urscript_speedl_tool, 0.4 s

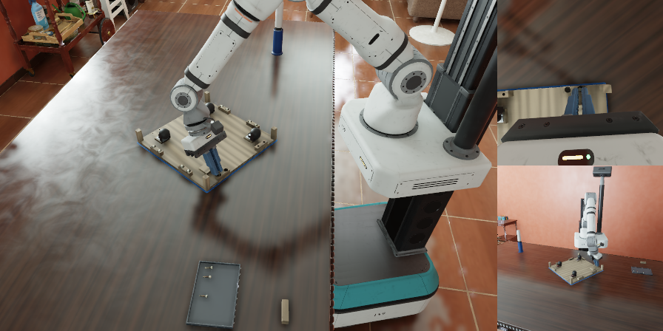R -87 738 775, 29 93 -21, -66 3 -75, 6. Base. Camera 776, 0 68 73, 100 0 0

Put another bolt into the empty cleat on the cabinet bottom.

speedl(in_tool([-0.003, -0.001, 0.003, 0.00, 0.00, 0.00]), a=5)
rq_move(246)
set_base([0.000, 0.000, 0.000])
